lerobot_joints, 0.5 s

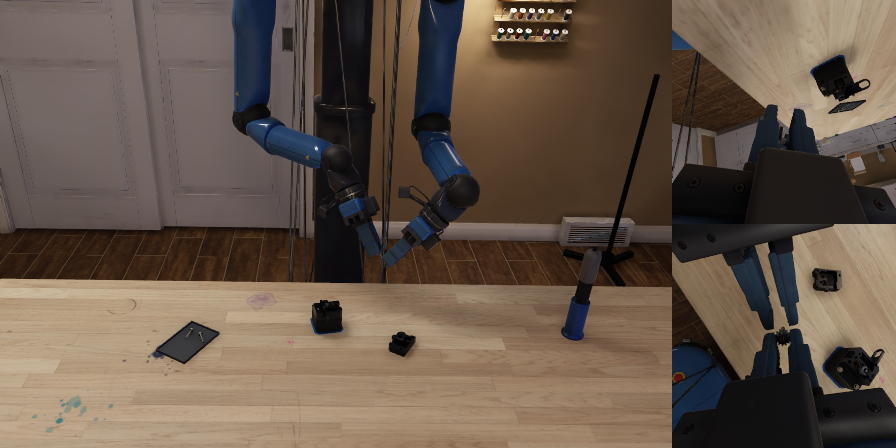R joints -43 -13 106 -3 -53 -28, 391 60 132, 50 40 -77, 85 -39 35, 14. L joints 4 -5 96 40 -92 56, 410 95 121, 3 -65 -76, 85 -38 36, 15. Torso joints 781. Base. Camera 1633 -74 877, -88 3 -48, 2 100 3
{"right_j1.pos": -43.1, "right_j2.pos": -13.2, "right_j3.pos": 106.3, "right_j4.pos": -3.5, "right_j5.pos": -53.3, "right_j6.pos": -27.6, "right_grip.pos": 15, "left_j1.pos": 4.1, "left_j2.pos": -4.9, "left_j3.pos": 96.2, "left_j4.pos": 40.4, "left_j5.pos": -91.9, "left_j6.pos": 56.2, "left_grip.pos": 16, "t1.pos": 781.3, "forward.pos": 0.0, "left.pos": 0.0, "turn_left.pos": 0.0}

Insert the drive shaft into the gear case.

{"right_j1.pos": -38.9, "right_j2.pos": -9.7, "right_j3.pos": 105.5, "right_j4.pos": -2.8, "right_j5.pos": -62.2, "right_j6.pos": -3.6, "right_grip.pos": 0, "left_j1.pos": 7.6, "left_j2.pos": -5.1, "left_j3.pos": 102.7, "left_j4.pos": 38.2, "left_j5.pos": -98.5, "left_j6.pos": 53.9, "left_grip.pos": 16, "t1.pos": 781.3, "forward.pos": 0.0, "left.pos": 0.0, "turn_left.pos": 0.0}
